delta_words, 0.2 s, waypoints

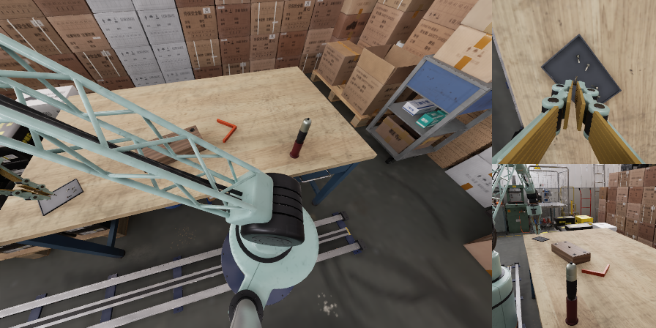R -799 596 268, 9 99 8, 1 -8 100, 6. Base. Camera 668, 0 82 57, 100 0 0

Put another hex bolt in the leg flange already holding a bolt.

R right 45 up 16 away 25 tipaway 5 ccw 6 tipright 8 close 1 B500500500
